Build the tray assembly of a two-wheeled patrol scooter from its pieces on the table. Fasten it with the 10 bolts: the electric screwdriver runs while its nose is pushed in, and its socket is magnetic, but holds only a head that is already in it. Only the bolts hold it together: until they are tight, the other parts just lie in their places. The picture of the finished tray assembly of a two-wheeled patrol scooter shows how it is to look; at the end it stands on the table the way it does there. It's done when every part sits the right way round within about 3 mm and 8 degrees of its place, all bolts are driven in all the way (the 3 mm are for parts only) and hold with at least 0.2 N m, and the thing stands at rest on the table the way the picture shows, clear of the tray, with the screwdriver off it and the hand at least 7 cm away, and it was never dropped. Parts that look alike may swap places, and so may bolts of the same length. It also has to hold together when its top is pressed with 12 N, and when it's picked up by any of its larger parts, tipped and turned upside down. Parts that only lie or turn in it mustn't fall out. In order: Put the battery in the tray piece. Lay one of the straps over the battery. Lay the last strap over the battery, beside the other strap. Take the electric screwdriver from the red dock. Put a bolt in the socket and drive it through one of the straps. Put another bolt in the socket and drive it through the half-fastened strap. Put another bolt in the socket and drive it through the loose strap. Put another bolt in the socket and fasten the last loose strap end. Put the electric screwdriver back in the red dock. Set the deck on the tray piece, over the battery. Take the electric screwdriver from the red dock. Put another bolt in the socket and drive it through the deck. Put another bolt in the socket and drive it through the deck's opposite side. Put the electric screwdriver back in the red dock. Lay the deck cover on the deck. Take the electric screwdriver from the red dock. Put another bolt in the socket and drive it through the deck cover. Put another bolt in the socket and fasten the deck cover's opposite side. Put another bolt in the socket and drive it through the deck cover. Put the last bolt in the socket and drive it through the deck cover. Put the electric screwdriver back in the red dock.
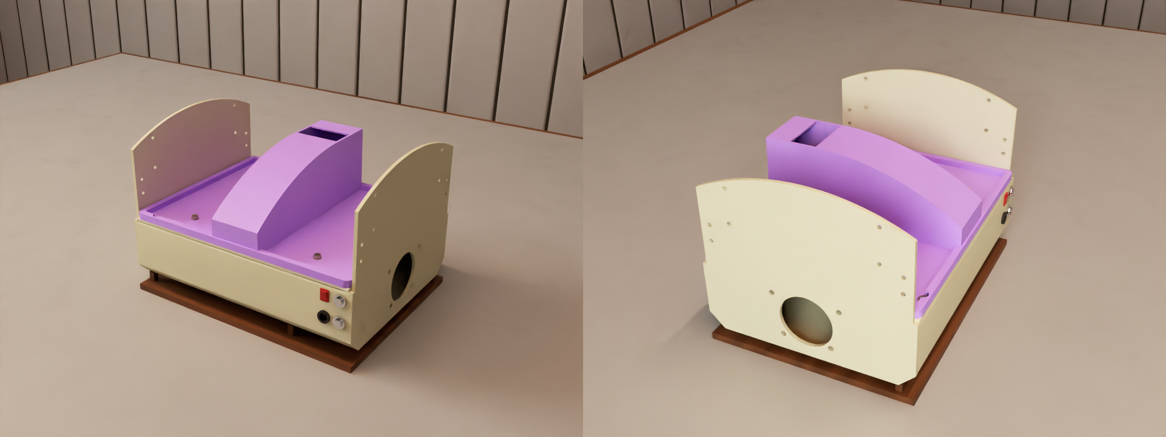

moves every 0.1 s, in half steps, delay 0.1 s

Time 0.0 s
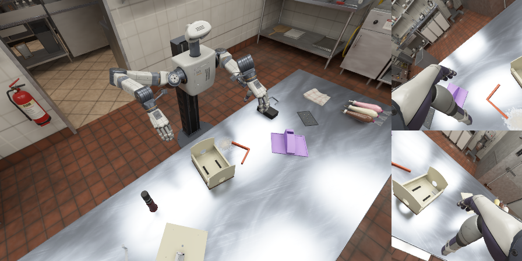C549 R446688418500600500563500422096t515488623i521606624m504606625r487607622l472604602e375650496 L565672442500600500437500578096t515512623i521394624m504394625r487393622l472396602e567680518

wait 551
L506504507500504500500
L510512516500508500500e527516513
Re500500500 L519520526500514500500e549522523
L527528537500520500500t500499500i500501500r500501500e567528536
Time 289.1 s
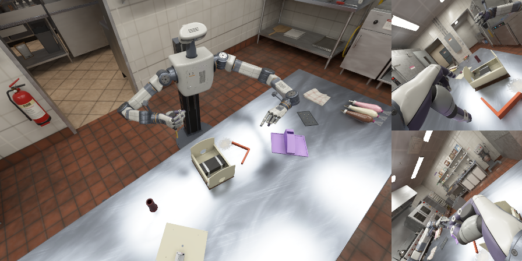C549 R473673436591499542542494409000t517533622i522541622m505534618r490539575l479537573e367713490 L589711442455582464565558550066t516508624i515398625m506456574r490460566l479461559e613698547

B492525483
B495518487
B497512492
B498505497
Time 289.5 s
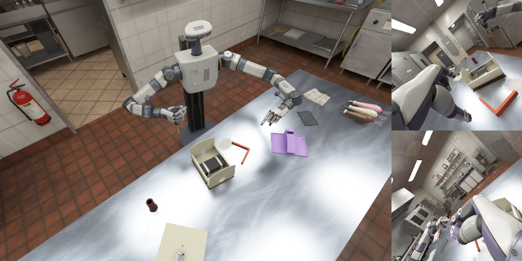C549 R474673443593499538538494408000t517533622i522541622m505534618r490539575l479537573e372713503 L591711444453582466567558547066t516508624i515398625m506456574r490460566l479461559e620698547

hold
hold
hold
hold
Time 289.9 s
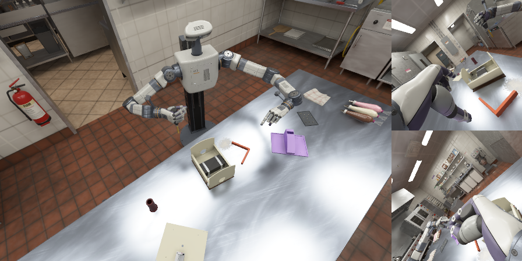C549 R474674443593498538537494407000t517533622i522541622m505534618r490539575l479537573e373713505 L590711443453582467567558547066t516508624i515398625m506456574r490460566l479461559e621698547

hold
hold
hold
hold
hold
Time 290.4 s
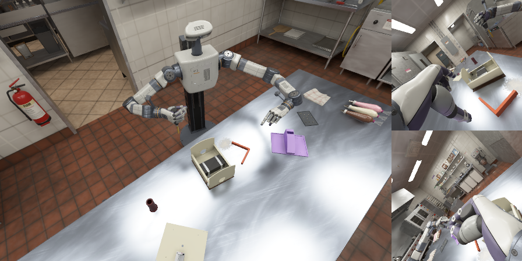C549 R474674443593498538538494407000t517533622i522541622m505534618r490539575l479537573e373713505 L591711443453582467567558547066t516508624i515398625m506456574r490460566l479461559e621698547

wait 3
Lt499501500i500499500
Lt499503500i500498500
Lt500503499i500497499
Lt500503499
hold
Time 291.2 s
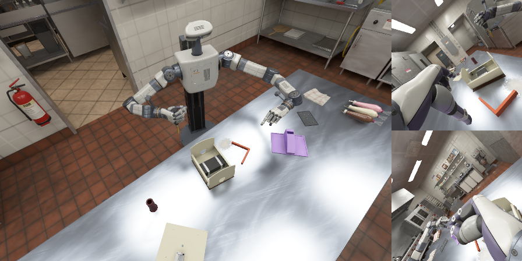C549 R474674443593498538538494407000t517533622i522541622m505534618r490539575l479537573e373713505 L591711443453582467567558547070t515512623i515397625m506456574r490460566l479461559e621698547

hold
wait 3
Lt500489502i500507501
Lt500484502i500512501
Li500511500
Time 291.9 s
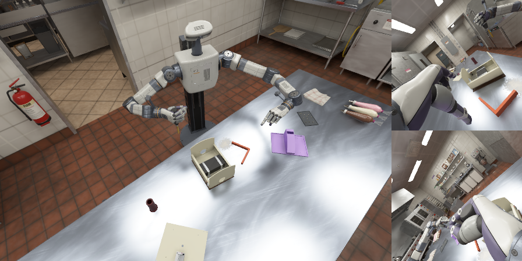C549 R474674443593499538538494407000t517533622i522541622m505534618r490539575l479537573e373713505 L591711443453582467567558547064t515508624i515402626m506456574r490460566l479461559e621698547

hold
Li500508489
Lt500501497i501512482
Lt500496493i501511484
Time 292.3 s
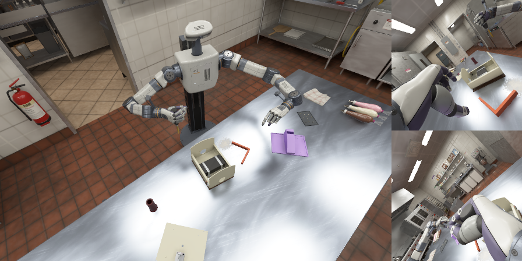C549 R474674443593499538538494407000t517533622i522541622m505534618r490539575l479537573e373713505 L591711443453582467567558547045t515496625i515416620m506456574r490460566l479461559e621698547

Lt500491486i501509491
Lt500489484i501510498
Lt501489488i502512500
Lt501490494i501512500
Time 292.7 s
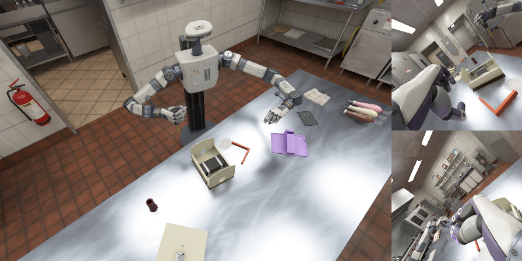C549 R474674443593499538538494407000t517533622i522541622m505534618r490539575l479537573e373713505 L591711443453582467567558547027t516485610i517429608m506456574r490460566l479461559e621698547

Lt501490498i500505500
Lt501490499i500504500
Lt501492500
Lt501493500i500501500
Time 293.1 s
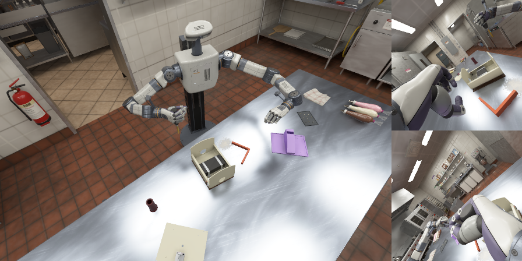C549 R474674443593499538538494407000t517533622i522541622m505534618r490539575l479537573e373713505 L591711443453582467567558547010t517472607i518438608m506456574r490460566l479461559e621698547

Lt500498498i501508497m500500499r500500499l500500499
Lt501490494i503515492m500500497r500500497l501500498
Lt502484490i504519488l501500497
Lt502487494i502510494m500500497r500500497
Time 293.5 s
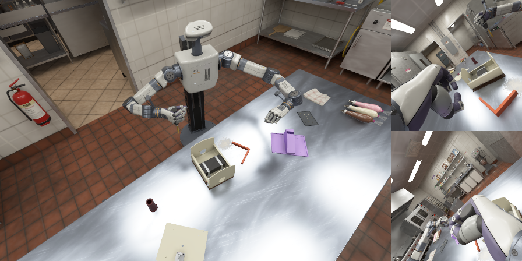C549 R474674443593499538538494407000t517533622i522541622m505534618r490539575l479537573e373713505 L591711443453582467567558547000t518464603i520449603m506456572r490460564l479461558e621698547

Lt499504503i498489506m500500502r500500502l500500502
Lr500500502
Lt499506504m500500503l500500502
Lt500503502r500500502l500500501
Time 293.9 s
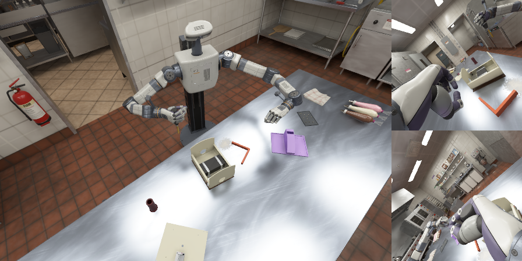C549 R474674443593499538538494407000t517533622i522541622m505534618r490539575l479537573e373713505 L591711443453582467567558547001t518465605i519441607m506456573r490460564l479461559e621698547

hold
hold
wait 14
L505502504503496499500
L509504509504492500500
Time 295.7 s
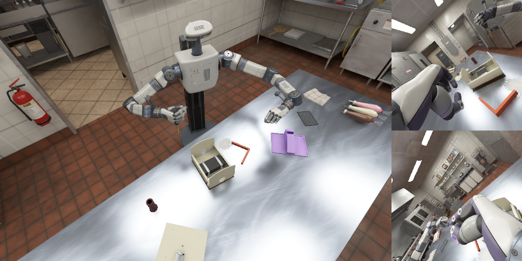C549 R474674443593498538538494407000t517533622i522541622m505534618r490539575l479537573e373713505 L591712444454582467567557548004t518467606i518439608m506456574r490460566l479461560e621698548

L520506514508482497500
L530510521513474495500
L541516526518464495500
L551522528521454492500
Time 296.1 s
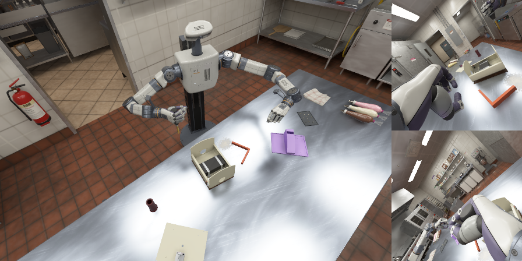C549 R474674443593498538538494407000t517533622i522541622m505534618r490539575l479537573e373713505 L596714447460586467560551561004t518467606i518439608m506456574r490460566l479461560e624697554

L556524531524448491500
L558524536526448492500
L558524536526448492500e515458553
L561526535527446490500
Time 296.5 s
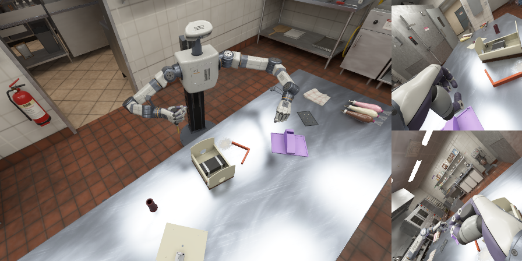C549 R474674443593498538538494407000t517533622i522541622m505534618r490539575l479537573e373713505 L609720454478593472534534588004t518467606i518439608m506456574r490460566l479461560e629691568

L561526535526446492500
L563528534528444493500
L565528535528444493500
L563526534526444492500
